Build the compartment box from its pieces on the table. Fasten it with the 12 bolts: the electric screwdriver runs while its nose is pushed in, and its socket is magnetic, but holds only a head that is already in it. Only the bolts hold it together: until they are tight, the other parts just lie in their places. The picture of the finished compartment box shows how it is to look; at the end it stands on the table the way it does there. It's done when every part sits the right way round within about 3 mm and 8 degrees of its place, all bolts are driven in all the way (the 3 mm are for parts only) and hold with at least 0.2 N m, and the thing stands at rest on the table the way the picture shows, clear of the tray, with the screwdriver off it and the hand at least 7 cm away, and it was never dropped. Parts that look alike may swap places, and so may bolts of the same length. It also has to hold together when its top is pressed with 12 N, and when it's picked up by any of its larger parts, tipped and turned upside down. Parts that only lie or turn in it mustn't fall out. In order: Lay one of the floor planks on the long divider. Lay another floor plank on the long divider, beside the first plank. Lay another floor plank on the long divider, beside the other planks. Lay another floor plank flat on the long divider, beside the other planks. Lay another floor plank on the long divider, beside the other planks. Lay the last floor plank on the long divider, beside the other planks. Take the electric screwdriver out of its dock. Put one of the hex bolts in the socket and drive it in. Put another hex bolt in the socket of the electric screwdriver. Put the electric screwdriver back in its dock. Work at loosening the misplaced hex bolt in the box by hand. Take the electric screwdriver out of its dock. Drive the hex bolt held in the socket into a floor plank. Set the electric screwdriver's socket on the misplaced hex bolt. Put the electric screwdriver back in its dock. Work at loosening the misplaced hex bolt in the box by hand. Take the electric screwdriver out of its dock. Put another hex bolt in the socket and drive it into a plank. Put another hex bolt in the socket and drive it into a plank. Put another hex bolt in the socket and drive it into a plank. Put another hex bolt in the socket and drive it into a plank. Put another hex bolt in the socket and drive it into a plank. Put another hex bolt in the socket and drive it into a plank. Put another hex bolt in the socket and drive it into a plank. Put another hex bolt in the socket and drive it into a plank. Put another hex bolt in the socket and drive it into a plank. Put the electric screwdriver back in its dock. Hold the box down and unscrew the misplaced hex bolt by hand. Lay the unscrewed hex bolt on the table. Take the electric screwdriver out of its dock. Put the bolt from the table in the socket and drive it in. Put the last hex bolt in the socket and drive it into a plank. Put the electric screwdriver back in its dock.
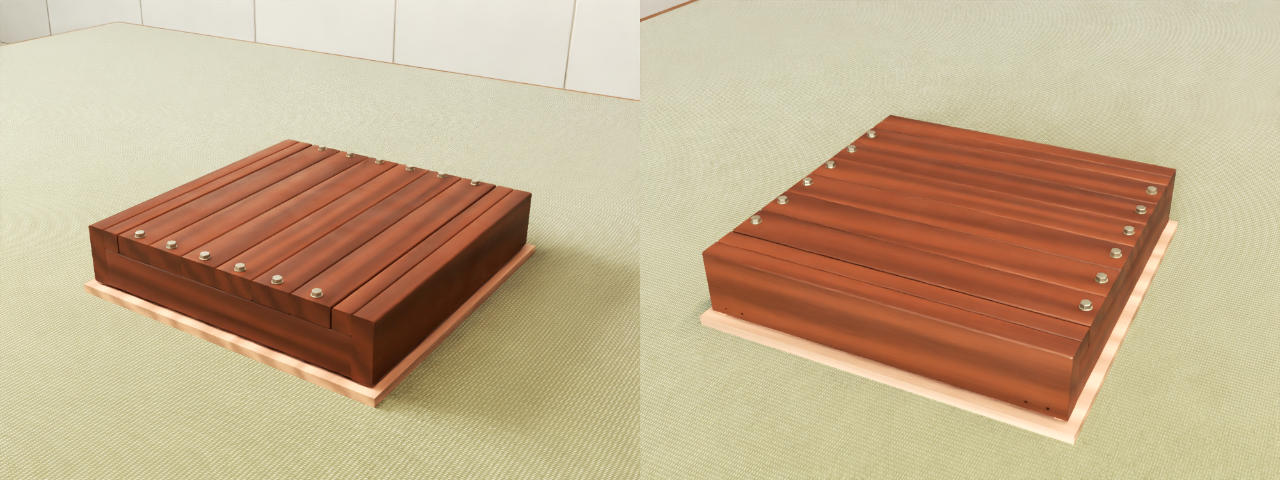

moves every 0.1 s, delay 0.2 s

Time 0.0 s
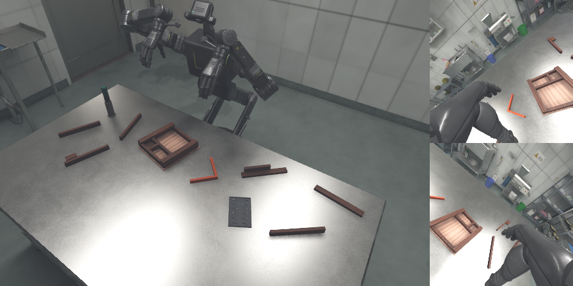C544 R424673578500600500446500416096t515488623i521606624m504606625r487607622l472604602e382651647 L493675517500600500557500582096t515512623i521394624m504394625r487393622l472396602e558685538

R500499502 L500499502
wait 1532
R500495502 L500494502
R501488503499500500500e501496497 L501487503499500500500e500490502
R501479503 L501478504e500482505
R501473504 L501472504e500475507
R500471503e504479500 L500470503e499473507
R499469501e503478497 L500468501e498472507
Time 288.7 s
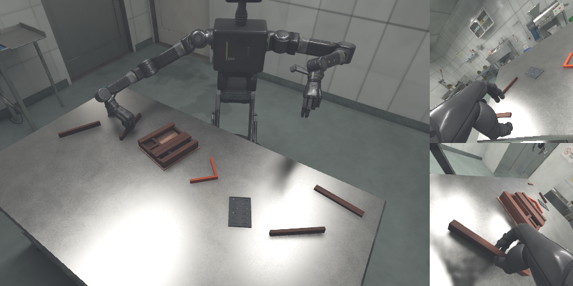C544 R379762556500600500596500472010t515532625i524556627m506557626r490540565l479539559e404704616 L601699509492595470528531591052t515487624i523419625m506420625r490460566l479461559e666672601

Rm499492496r500500497l501500497
Rr500500497
Rr500500497l500500498
Rr500501497l500500498
hold
Rl500501498
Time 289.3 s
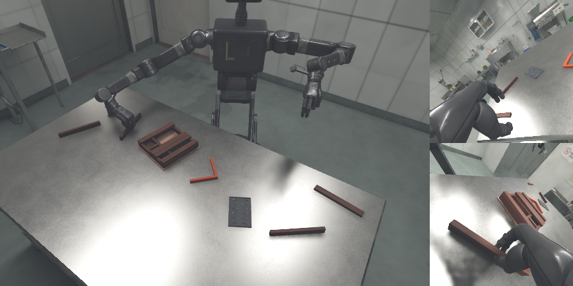C544 R379762556500600500596500472009t515534625i525556627m506557625r490540560l480539554e404704616 L601699509492595470528531591052t515487624i523419625m506420625r490460566l479461559e666672601

Rr499501498
hold
Rr500501499l500501499
Rr500502499
Rl500501500
hold
Rl500501500
hold
Rt503522492
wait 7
Ri496486495
hold
hold
hold
hold
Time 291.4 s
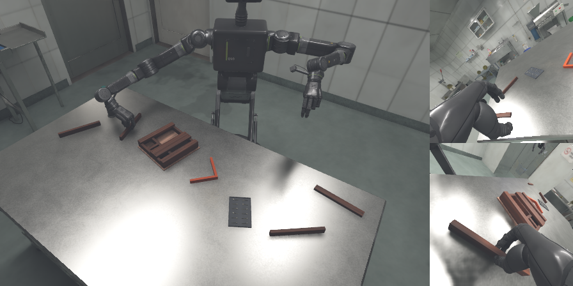C544 R379762556500600501596500472009t515534625i524556627m506557625r490543556l478542551e404704616 L601699509492595470528531591052t515487624i523419625m506420625r490460566l479461559e666672601

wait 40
Ri498486495
hold
hold
hold
hold
hold
hold
hold
hold
hold
Rt502521493
hold
hold
hold
hold
hold
hold
hold
hold
hold
hold
hold
Ri496486494
Rt503521492
hold
hold
hold
hold
hold
hold
Ri498487495
hold
hold
hold
hold
hold
hold
hold
hold
hold
hold
hold
hold
hold
hold
hold
hold
hold
hold
hold
hold
hold
hold
hold
hold
hold
hold
hold
hold
hold
hold
hold
hold
hold
R500499500 L499499500t500497500i500502500m500502500
R500494500 L490499501497501499500i500501500
R501487500i497486495 L477499502494502499500t501488499i500505500m500505499r500500499l500500499
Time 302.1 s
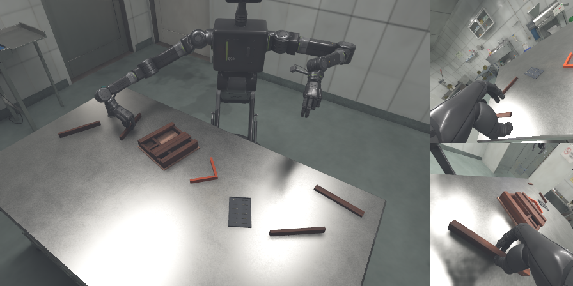C544 R379762556500600500596500472009t515533625i524556626m506557625r490543556l478542551e404704616 L601699509492595470528531591052t515487624i523419625m506420625r490460566l479461559e666672601

R502477500m500492496e493490510 L465499503491503498500t502480497i500510499m500510498r500500497l500500497
R504470499500501500500 L457498503490503497500t502479495i499512498m500511497
R509466495502504499500 L451499503489503497500t499508501i500498500m500498501r500500502l500500502
R516465490503506499500 L448500503488503497500r500500502l500500502
R525470485505509499500 L448501503487504497500r500500502
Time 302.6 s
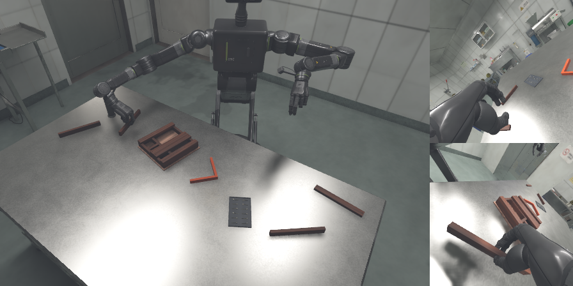C544 R380753555500600501596500471009t515533625i524556627m507557625r490543556l478542551e402701620 L585699509495591458533541585020t517466621i523431624m506431623r490460563l479461557e663675594

R532476481507512499500 L449499502487504497500r500500501l500500501e469517461
R538481477508515498500 L449499502487504497500
R542485475509517498500 L448498502487504497500
R544487475510518497500 L449499503487503497500e457519465
R545487474509518498500 L450498503487503497500
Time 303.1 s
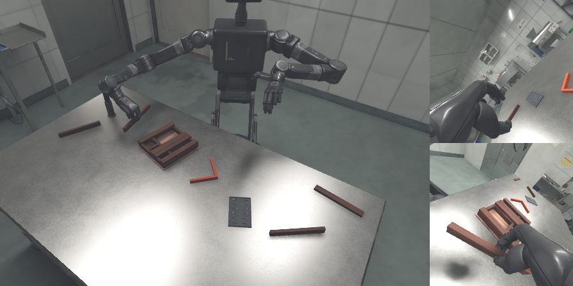C544 R393741548502599510589503455009t515533625i524556627m507557625r490543556l478542551e401699620 L560698509496580441540556573044t515482624i523423625m506424625r490460566l479461560e649685574

R545487474509518498500 L451498503487504497500
R545488475509518498500 L451499502488504496500e454513476
R545486476509517498500 L451499502488504497500
R545485476509517498500 L452499502487504497500e455509483
R544485476509518498500t504521493 L458502499489503497500
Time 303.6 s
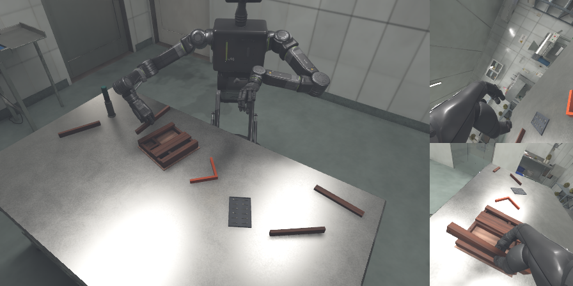C544 R416735535511596525571510430009t515533625i524556627m507557625r490543556l478542551e405703612 L533697510496566425548567556044t515483625i523423625m506424625r490460566l479461560e626694558

R544486477509518498500 L465503493491502498500
R544487477509517498500 L476505490494502499500
R544487477509517498500 L484507489496502499500e487501497
R544487477509518498500 L492506489
R543487477509518498500 L497504491
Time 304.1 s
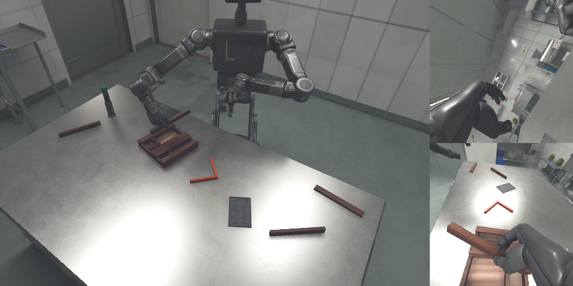C544 R441728522525590537545523413009t515533625i524556627m507557625r490543556l478542551e412706599 L512698506495551414554573541044t515483625i523423625m506424625r490460566l479461560e607698552

R544486476509518498500 L500502496
R544486476509517498500 L501500499
R545487476510517498500
R544488477509517498500 L501499501499500500500
R541489480508516498500
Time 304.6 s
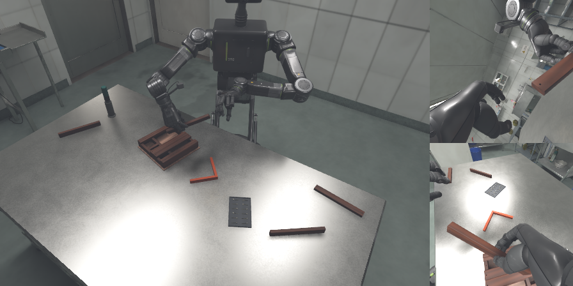C544 R464721510540582541518537409009t515533625i524556627m507557625r490543556l478542551e423706583 L510700503495551414555573540044t515483625i523423625m506424625r490460566l479461560e605698551

R536489484507514499500
R527491489505510499500
R517494493503507499500
R509497497
hold
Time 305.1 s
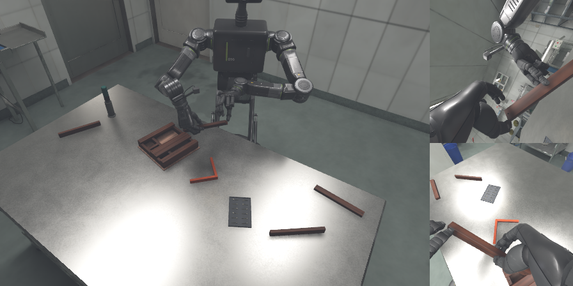C544 R481717502551576540498548412009t515533625i524556627m507557625r490543556l478542551e436703571 L510700503495550414555574539044t515483625i523423625m506424625r490460566l479461560e605698551

hold
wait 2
R501499501 B499499500
B497494500
B492486500
B487477500
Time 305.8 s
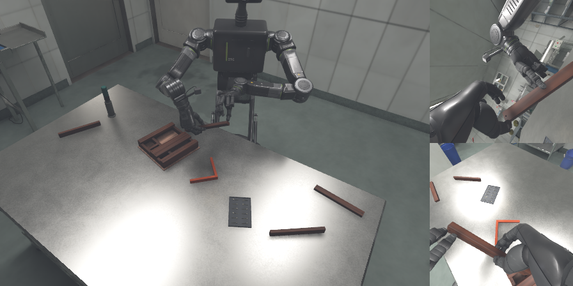C544 R483716501553575540496549413009t515533625i524556627m507557625r490543556l478542551e437703570 L510700503495550414555574539044t515483625i523423625m506424625r490460566l479461560e605698552

L497498503500500500500 B483469499
B479461499
B475455500
B472450500
B469446499
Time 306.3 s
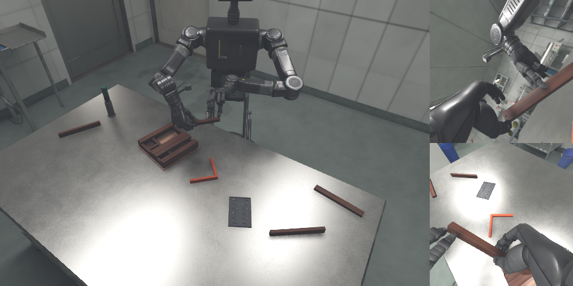C544 R471716509553575540496549413009t515533625i524556627m507557625r490543556l478542551e424703578 L497700511494550414555574539044t515483625i523423625m506424625r490460566l479461560e592698560

B467442499
B466440500
B466439500
B466440499
B467441499
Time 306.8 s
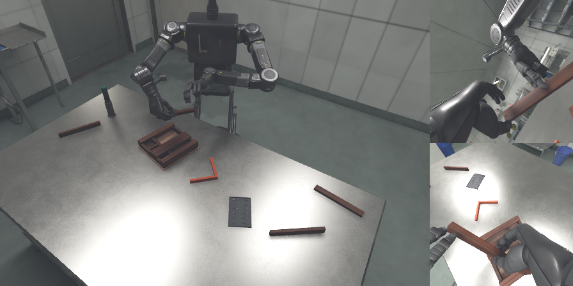C544 R445716526553575540496549413009t515533625i524556627m507557625r490543556l478542551e396703597 L472700527494550414555574539044t515483625i523423625m506424625r490460566l479461560e564698578

B469444499
L502499501 B470447499
B472451500
B477458500
B481465500
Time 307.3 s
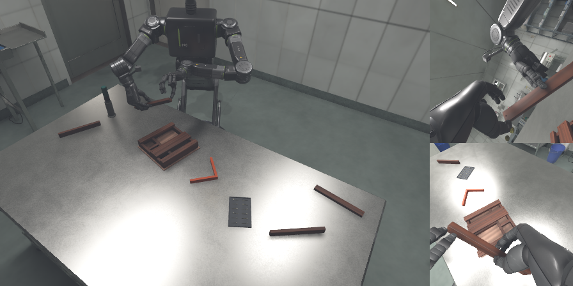C544 R414716546553575539496549413009t515533625i524556627m507557625r490543556l478542551e366703616 L441700547494550414555574539044t515483625i523423625m506424625r490460566l479461560e534698597

B484472499
B489480500
B494489500
hold
hold
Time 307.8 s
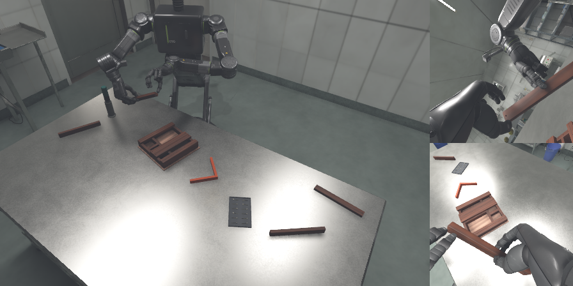C544 R395716559554575539495549413009t515533625i524556627m507557625r490543556l478542551e350703627 L421700560494550414555574539044t515483625i523423625m506424625r490460566l479461560e518698608

hold
hold
hold
hold
hold
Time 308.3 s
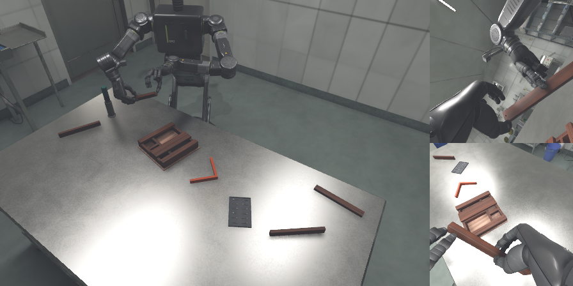C544 R395716559553575539495549413009t515533625i524556627m507557625r490543556l478542551e349703628 L421701560494550414555574539044t515483625i523423625m506424625r490460566l479461560e516698609

hold
hold
hold
hold
hold
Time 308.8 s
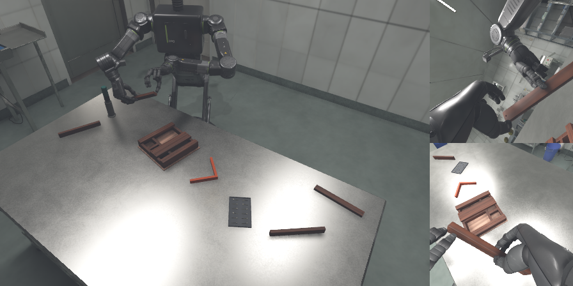C544 R394716559553575539495549413009t515533625i524556627m507557625r490543556l478542551e348703628 L421700560494550414555574539044t515483625i523423625m506424625r490460566l479461560e516698609

hold
hold
hold
hold
hold
hold
hold
hold
hold
Rt504521493
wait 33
Ri497487495
hold
L501500499500499500500
L501502496500497501500
L501504492500496502500
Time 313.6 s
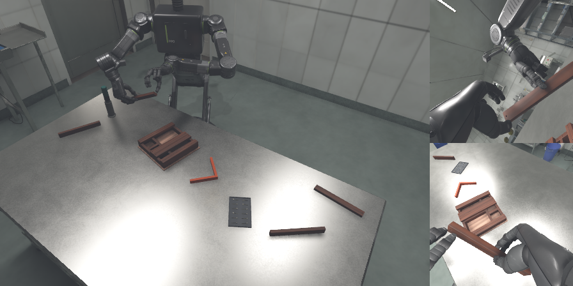C544 R394716559553575539495549413009t516533625i524556627m507557625r490543556l478542551e348703628 L421701560494550414555574539044t515483625i523423625m506424625r490460566l479461560e516698609

L502506491500496502500
L502506491500497501500
L501505492
L501503494
L501502496
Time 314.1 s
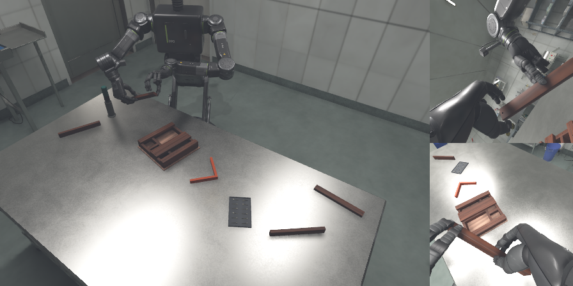C544 R394716559553575539495549413009t516533625i524556627m507557625r490543556l478542551e348703628 L421704556498550414551575543044t515483625i523423625m506424625r490460566l479461560e514700609

L501500498
hold
hold
L501499501
hold
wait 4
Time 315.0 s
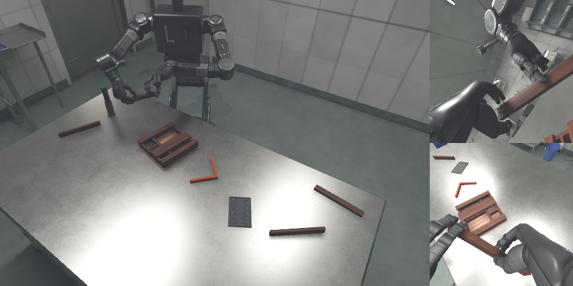C544 R394716559553575539495549413009t516533625i524556627m506557625r490543556l478542551e348703628 L421705554498550414551575543044t515483625i523423625m506424625r490460566l479461560e514701609

hold
hold
hold
hold
hold
Rm499493497
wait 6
Rt503521493 L501499500
L501500499t500494500i500504500m500505500
hold
Lt500494500i500504500m500505500
Lt500495500i500504500m500505500
Lt500496500i500504500m500505500
